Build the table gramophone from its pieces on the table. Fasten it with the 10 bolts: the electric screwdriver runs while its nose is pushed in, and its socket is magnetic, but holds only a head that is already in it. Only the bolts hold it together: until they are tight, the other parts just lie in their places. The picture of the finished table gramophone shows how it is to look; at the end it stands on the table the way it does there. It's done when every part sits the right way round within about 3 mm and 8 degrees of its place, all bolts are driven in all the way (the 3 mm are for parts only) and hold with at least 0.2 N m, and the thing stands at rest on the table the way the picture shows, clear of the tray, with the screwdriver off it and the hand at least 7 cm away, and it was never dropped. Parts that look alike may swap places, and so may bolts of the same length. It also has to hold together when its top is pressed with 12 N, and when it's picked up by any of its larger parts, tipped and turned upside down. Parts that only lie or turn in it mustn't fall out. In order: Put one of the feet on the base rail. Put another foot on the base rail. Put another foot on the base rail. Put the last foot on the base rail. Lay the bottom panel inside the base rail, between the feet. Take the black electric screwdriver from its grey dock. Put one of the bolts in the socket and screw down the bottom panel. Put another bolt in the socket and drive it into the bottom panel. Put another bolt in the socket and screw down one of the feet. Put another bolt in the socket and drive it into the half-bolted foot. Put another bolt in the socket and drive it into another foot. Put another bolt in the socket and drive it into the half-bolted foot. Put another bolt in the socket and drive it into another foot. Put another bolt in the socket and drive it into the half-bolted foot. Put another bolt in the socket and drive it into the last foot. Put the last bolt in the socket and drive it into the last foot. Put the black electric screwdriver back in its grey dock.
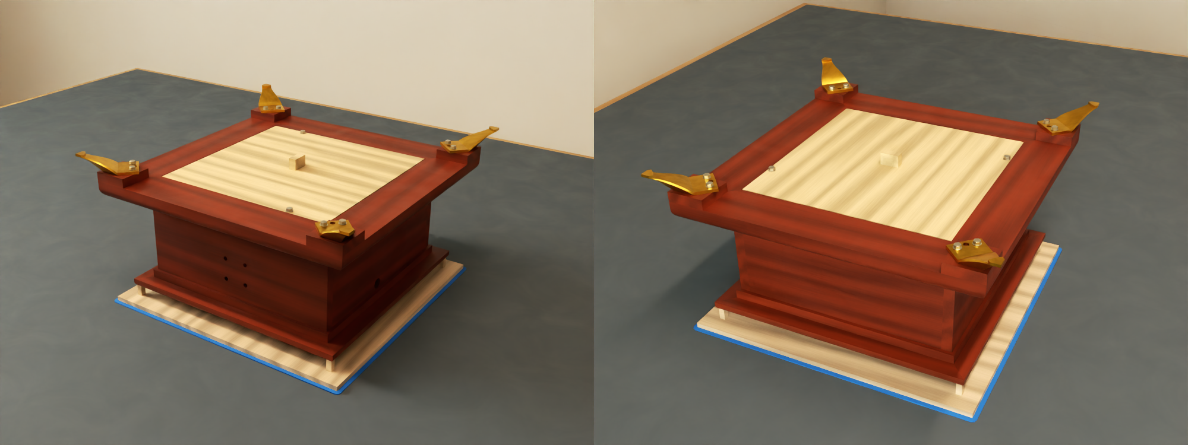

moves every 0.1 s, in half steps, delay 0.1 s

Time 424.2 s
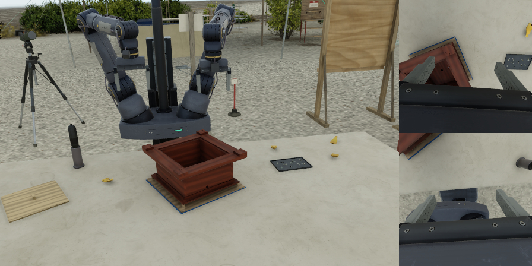C522 R431579584500600500401500486110e379513642 L514584585500600501599500514110e530514661

R499498502 L499498502
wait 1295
L501500503
L505504503
L515514506500502500495
L530528512
L545540518500504500487
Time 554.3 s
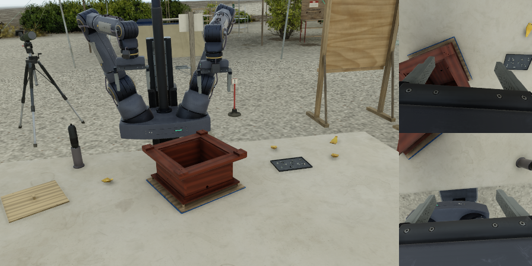C522 R431579584500600500401500486110e379513642 L516587585500600501599500513110e530514662

L556552523500506500500
L564560525500506500493
L570564526498506499500
L573564525498506499493
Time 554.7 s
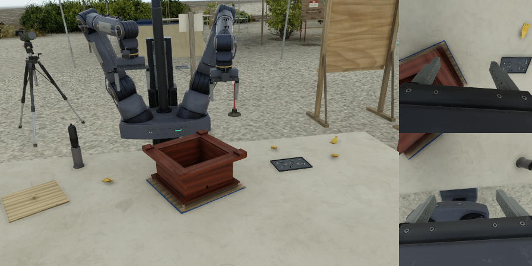C522 R431579584500600500401500486110e379513642 L528598590499600501600501509090e531514664

L570562526500506500500
L569564525500506500493
L567566524500506500500
L567566524498506499493
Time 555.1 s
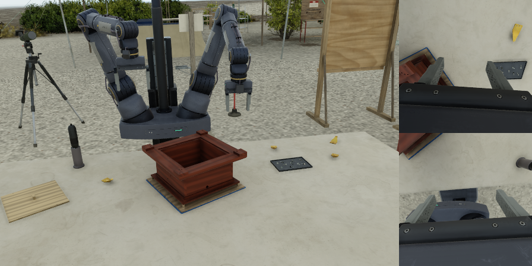C522 R431579584500600500401500486110e379513642 L543612594499600501600501504076e533515661

L569568525498506499500
L569568528499508497493
L568564527501508498500
L570564526500506500493
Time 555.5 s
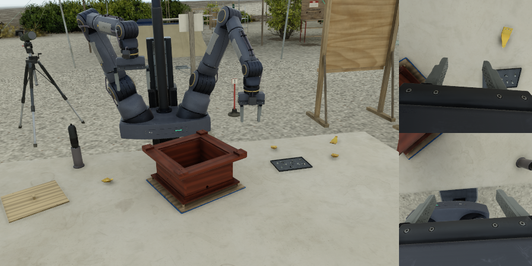C522 R431579584500600500401500486110e379513642 L558627600499600500600501499062e537518654

L570562523498506499500
L571564524499506497493
L571564524499506497500
R499500502 L565562523500506500495
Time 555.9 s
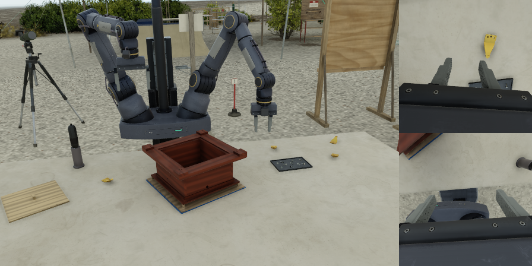C522 R431579584500600500401500486110e379513642 L573641604500600500600500495048e545524647

L556558518500504500500
L539546513498504499500
L525534509
L510522506
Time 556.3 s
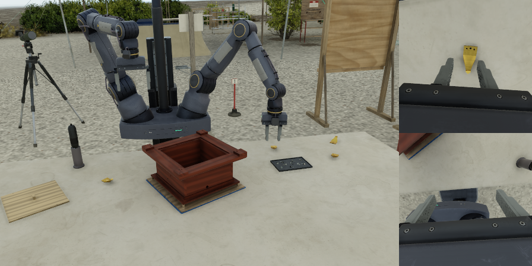C522 R431579584500600500401500486110e379513642 L584653608499600500600501491043e553532642

L502512504
L501502503501500498503
hold
L497498501500500500500
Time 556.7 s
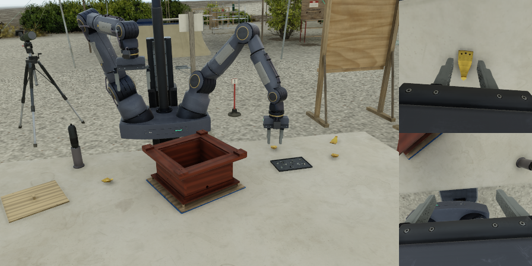C522 R431579584500600500401500486110e379513642 L585656608500600500600500491043e554533641

L497500501500500500496
hold
L499498502
L499496502500500500506
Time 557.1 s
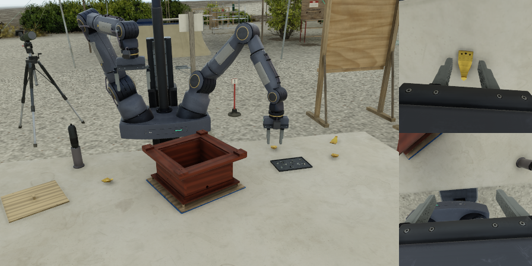C522 R431579584500600500401500486110e379513642 L585656608500600501600500491044e554533641

hold
L499498502
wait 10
L499500502
L499502502
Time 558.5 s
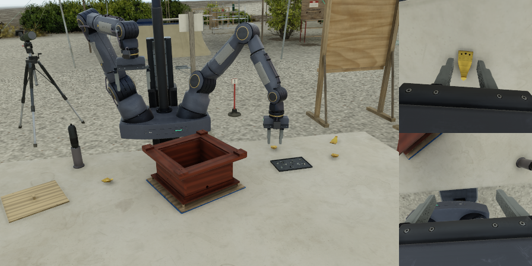C522 R431579584500600500401500486110e379513642 L585656608500600501600500491042e554533641

L499506502
L498512503
L498516503
L498516503
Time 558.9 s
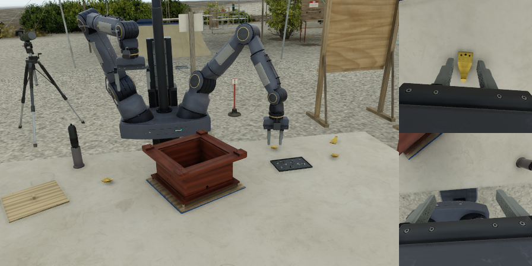C522 R431579584500600500401500486110e379513642 L585658609500600501600501491042e555534640

L499514502498500499500
L499512502
L497508501
L499504502
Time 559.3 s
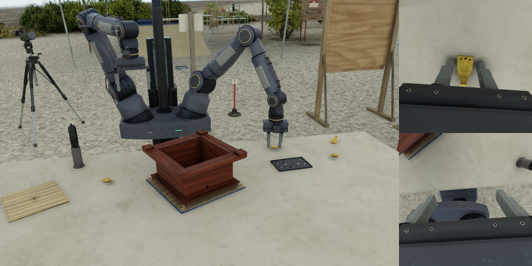C522 R431579584500600500401500486110e379513642 L585661609500600500600500491042e556536639

hold
hold
L499502502500500500460
L499502502500500500460
L499502502499500502460
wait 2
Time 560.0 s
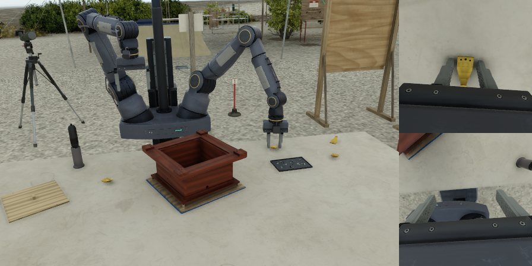C522 R431579584500600500401500486110e379513642 L585661609500600500600500491038e556536639

L495502502502500501468
hold
hold
hold
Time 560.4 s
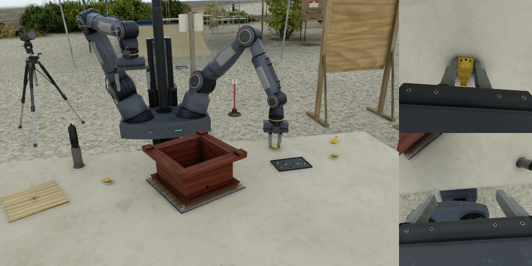C522 R431579584500600500401500486110e379513642 L585661609500600500600500491028e556536639

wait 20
L497500501
L496496502
L493484501499502502500
L489470496498504499500
L476456489500508500500
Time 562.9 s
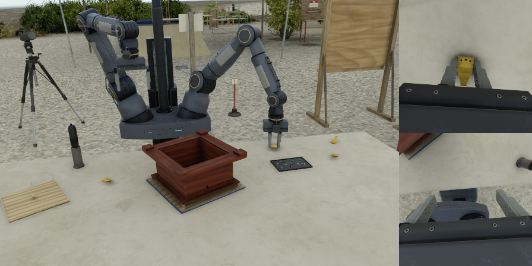C522 R431579584500600500401500486110e379513642 L584658608500600500599500490028e555534641

L460448482500514500500
L442444472500522500500
L428446464500528500500
L419450461500530500500
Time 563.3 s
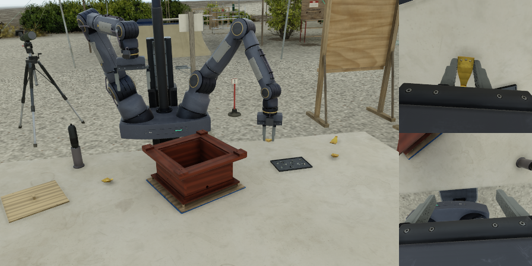C522 R431579584500600500401500486110e379513642 L573648603500600500597500475028e547527644

L414452458500530500500
L414452458500530500500
L415450459500532500500
L416450462499532502500
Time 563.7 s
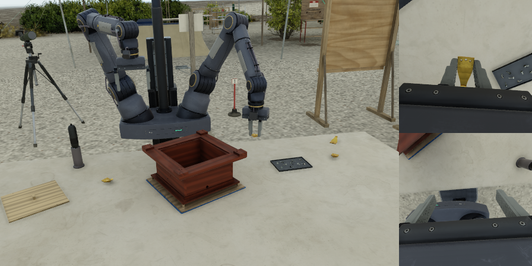C522 R431579584500600500401500486110e379513642 L555637594500600500589500454028e540521646

L418450463499530502500
L418450463502530501500
L417450460500532500500
L417452460500532500500
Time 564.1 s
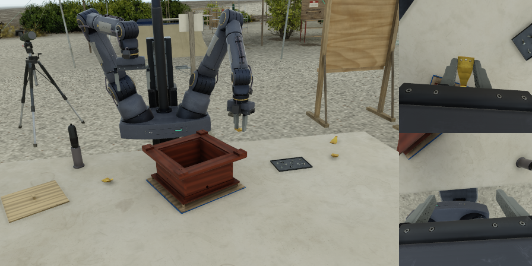C522 R431579584500600500401500486110e379513642 L537627585500600500576500435028e535519647

L414452461500530500500
L416456462499530502500
L416460462499532502500
L415470459500530500500
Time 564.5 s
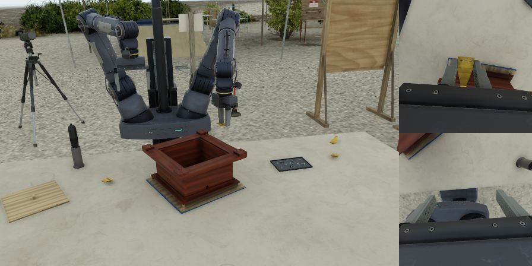C522 R431579584500600500401500486110e379513642 L519618577500600500558500419028e532519643

L411480454500530500500
L408490452500530500500
L405494453499532502500
L403498452499532502500
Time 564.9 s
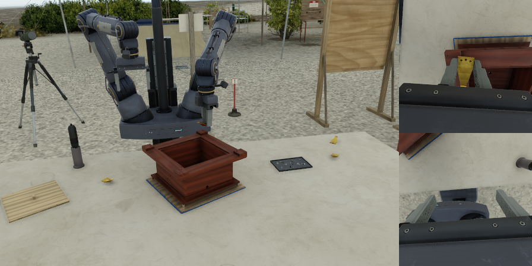C522 R431579584500600500401500486110e379513642 L500615567500600501539501408028e527521632

L402500449499532502500
L404500450500532500500
L404498455500530500500
L405498457497530501500
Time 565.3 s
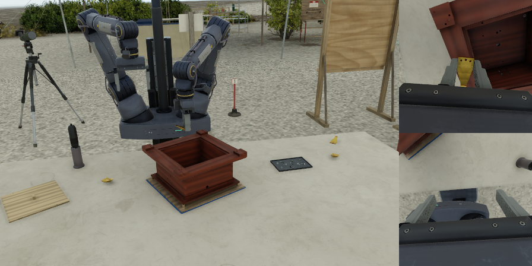C522 R431579584500600500401500486110e379513642 L480615556500600501516501401028e517527618

L407498457497530501500
L410498456500530500500
L409500458500530500500
L414502461499528502500
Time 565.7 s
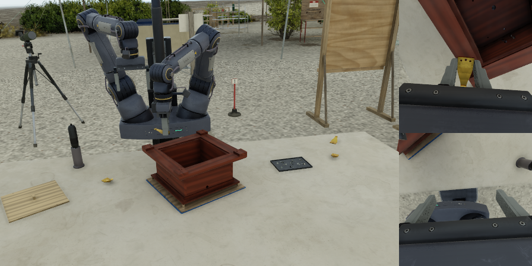C522 R431579584500600500401500486110e379513642 L460615547500600501494501400028e505536607

L428506469497524501500
L451510477497518501500
L469514485500512500500
L488510493
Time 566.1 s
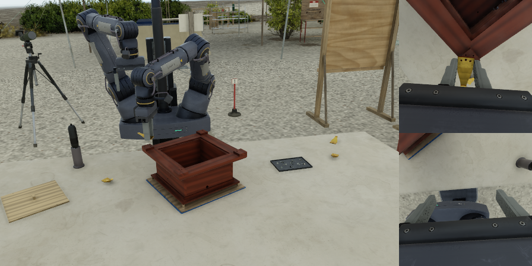C522 R431579584500600500401500486110e379513642 L448617541500600501480501402028e496543601

L498506499
hold
hold
L501498503
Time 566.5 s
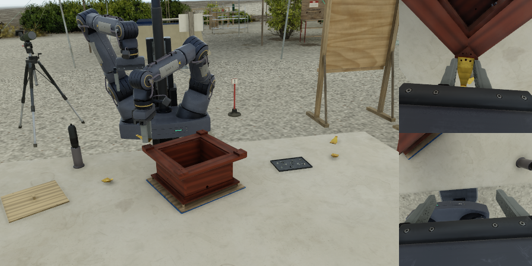C522 R431579584500600500401500486110e379513642 L448618541500600501480501402028e495543601

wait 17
L502502501
L503508499
L503516499
L504520498499498502500
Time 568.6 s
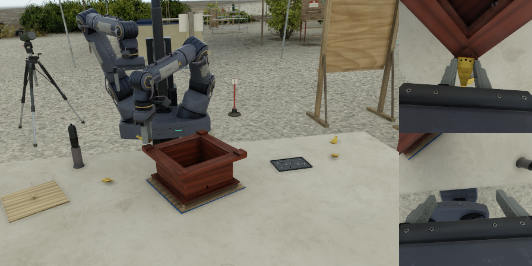C522 R431579584500600500401500486110e379513642 L448620540500600501480501402028e495544600

L504518500
L503510502
L501504503
L499502502
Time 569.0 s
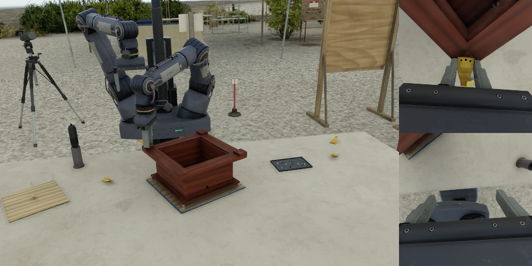C522 R431579584500600500401500486110e379513642 L448623540499600501481500402028e496545600

L500502500
L500502500
L501502503
L501504503
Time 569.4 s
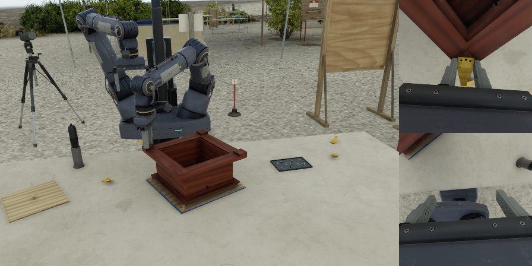C522 R431579584500600500401500486110e379513642 L448624540499600501481501402028e495545599

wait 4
L499504502
hold
hold
hold
L500504500500500500500
hold
hold
hold
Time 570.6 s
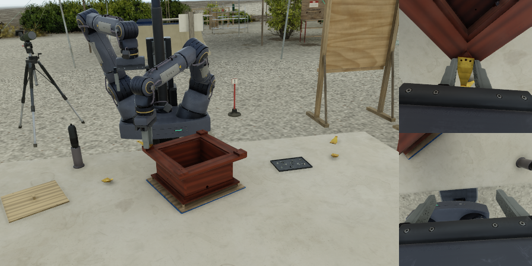C522 R431579584500600500401500486110e379513642 L448624540500600501481501402028e495545599

hold
hold
L499504502500500500515
L499504502500500500514
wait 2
L502504501
hold
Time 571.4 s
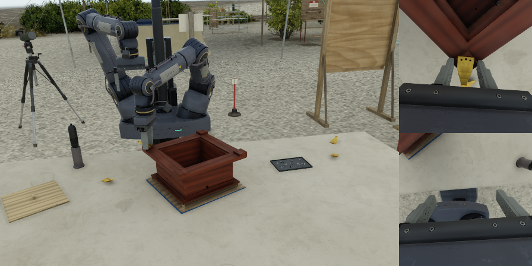C522 R431579584500600500401500486110e379513642 L448624540500600500481500402042e495545600

L502502501
L502500501
L503492502
L508478502
L512462502
L528450504500498500500
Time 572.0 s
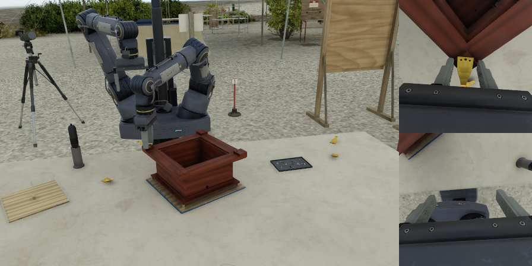C522 R431579584500600500401500486110e379513642 L449621540500600501481501402042e496544601

L547444506500496500500
L566440505
L577440507500496500500
L583444508500496500500
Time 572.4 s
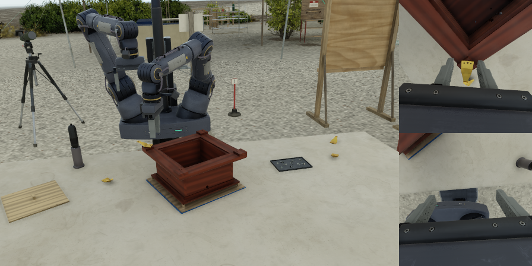C522 R431579584500600500401500486110e379513642 L460609540500600500483500402042e504537606

L585450512500496500500
L587466513500496500500
L586486514500494500500
L587510513
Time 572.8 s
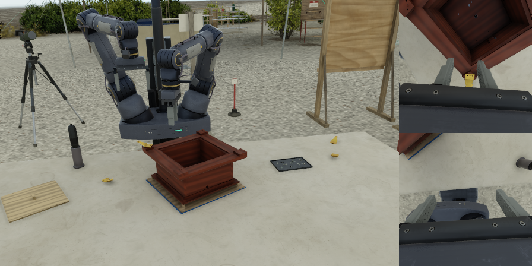C522 R431579584500600500401500486110e379513642 L478601542499600500486500401042e515532612

L593528511500496500500
L594538509501496498500
L595540510501496498500
L597542511500494500500
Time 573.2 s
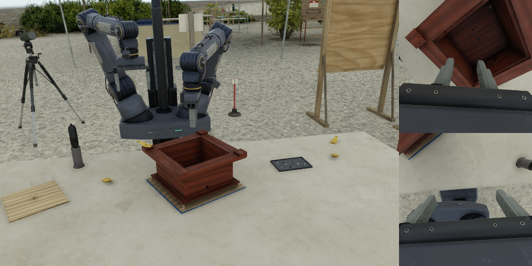C522 R431579584500600500401500486110e379513642 L497607544500600500489500401042e525531617

L593540511
L594538509500496500500
L595536510500496500500
L594538512498496499500
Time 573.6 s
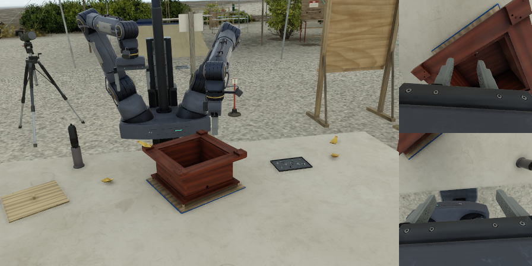C522 R431579584500600500401500486110e379513642 L518616546499600500492500400042e534533619

L593540514498496499500
L591538515500494500500
L592538513
L591538510500496500500
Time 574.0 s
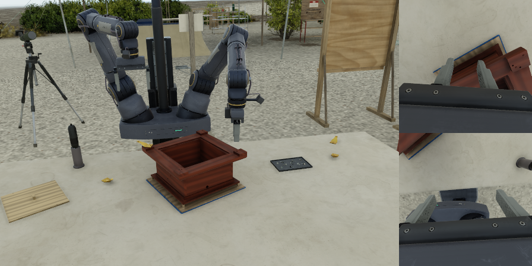C522 R431579584500600500401500486110e379513642 L538624548499600500496500400042e542536621

L594540509500496500500
L595542510499494497500
L594540509
L595540510500496500500
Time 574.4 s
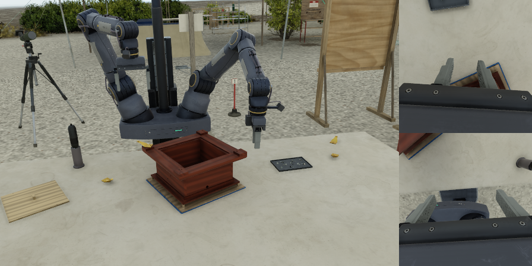C522 R431579584500600500401500486110e379513642 L558634550500600500499500400042e549542621

L595542510500494500500
L593540511
L586536510498496499500
L575530510
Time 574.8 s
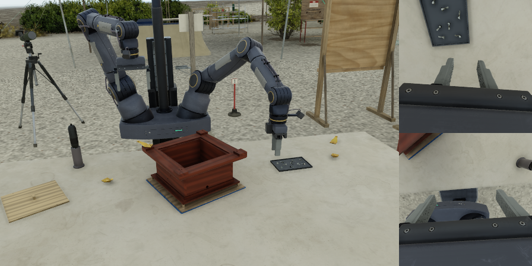C522 R431579584500600500401500486110e379513642 L578642552499600500502500400042e556552619

L557524509498496499500
L534512505
L519506504
hold
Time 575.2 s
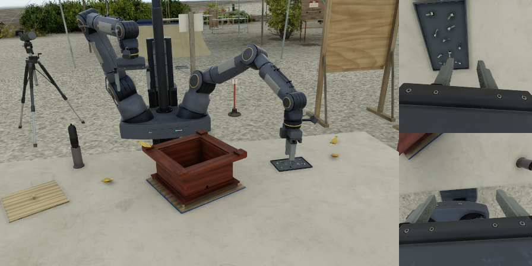C522 R431579584500600500401500486110e379513642 L589647553499600499505499400042e560557619

hold
hold
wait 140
R498498503 L499496502
R498488503e501488498 L499486502
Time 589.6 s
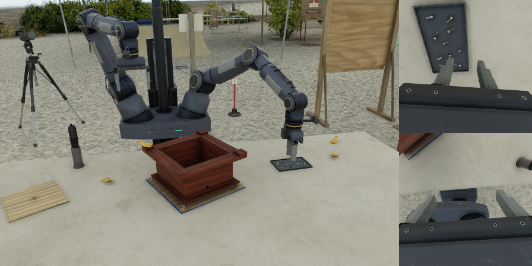C522 R431579584500600500401500486110e378513642 L589647553499600499505499400042e560557619

R499470502e501472498 L499470502e503478499
R497458501e501458498 L499458502e503466499
R497460501e501458498 L499460502e502466497
R499474502 L497472501
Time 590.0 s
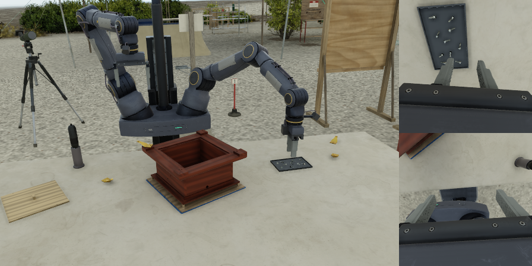C522 R431572584500600500401500486110e379506642 L589641553499600499505499400042e560550619

Re501488498
R498496503
L499496502
hold
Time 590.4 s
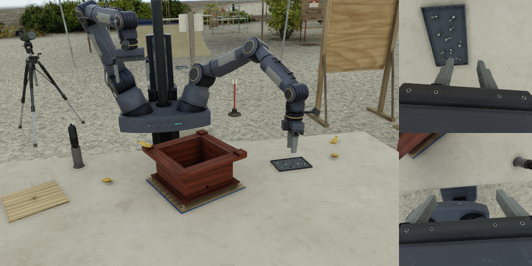C522 R431570584500600500401500486110e379505642 L589639553499600499505499400042e560548619

hold
hold
hold
B504502506
B512507520
